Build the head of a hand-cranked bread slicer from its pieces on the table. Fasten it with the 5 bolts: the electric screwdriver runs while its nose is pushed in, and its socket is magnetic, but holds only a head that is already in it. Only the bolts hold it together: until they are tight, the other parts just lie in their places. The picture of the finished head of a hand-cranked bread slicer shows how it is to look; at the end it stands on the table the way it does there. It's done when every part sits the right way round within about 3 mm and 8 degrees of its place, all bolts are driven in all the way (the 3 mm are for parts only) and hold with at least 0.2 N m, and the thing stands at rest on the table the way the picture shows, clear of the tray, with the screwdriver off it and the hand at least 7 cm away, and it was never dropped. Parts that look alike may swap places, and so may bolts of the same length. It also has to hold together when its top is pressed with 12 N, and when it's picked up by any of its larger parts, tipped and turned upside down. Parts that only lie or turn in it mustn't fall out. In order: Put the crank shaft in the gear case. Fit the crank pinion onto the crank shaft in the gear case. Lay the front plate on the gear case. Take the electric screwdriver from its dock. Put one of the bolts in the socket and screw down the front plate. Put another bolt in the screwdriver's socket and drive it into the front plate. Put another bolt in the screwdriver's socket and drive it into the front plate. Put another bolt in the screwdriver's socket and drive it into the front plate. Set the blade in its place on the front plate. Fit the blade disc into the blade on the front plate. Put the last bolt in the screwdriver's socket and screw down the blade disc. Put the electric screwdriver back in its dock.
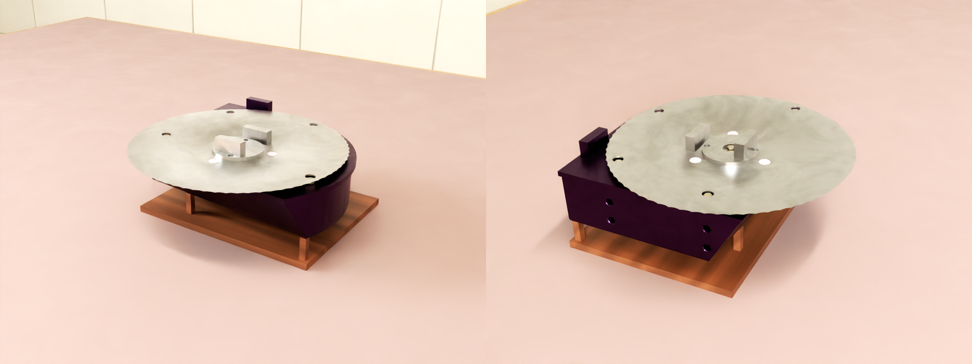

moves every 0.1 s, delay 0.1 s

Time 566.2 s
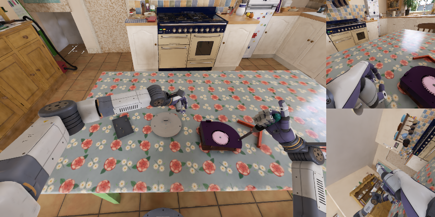C547 R586586319406468493504469595000t566595579i522544576m505541574r489538570l472542570e596629228 L529625363550585482463502407005t518467607i518439608m506456574r490460566l479461560e421579313

hold
hold
hold
hold
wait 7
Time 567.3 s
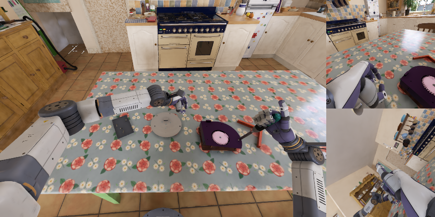C547 R586586319406468493504469595000t566595579i522544576m505541573r489538570l472542570e596629228 L529625363550585482463502407005t518467607i518439608m506456574r490460566l479461560e421579313

hold
hold
hold
hold
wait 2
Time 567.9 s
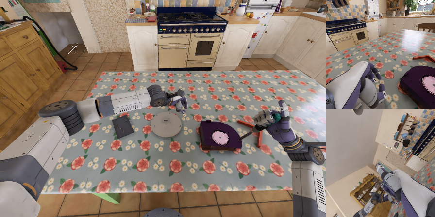C547 R586586319406468493504469595000t566595579i522544576m505541573r489538570l472542570e596628228 L529625363550585482463502407005t518467607i518439608m506456574r490460566l479461560e421579313

hold
hold
hold
hold
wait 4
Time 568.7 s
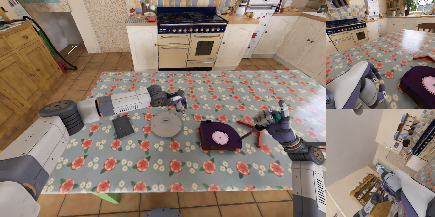C547 R586586319406468493504469595000t566595579i522544576m505541573r489538570l472542570e596629228 L529625363550585482463502407005t518467607i518439608m506456574r490460566l479461560e421579313

hold
R500500500
R502502498
R503503497
R503502498
hold
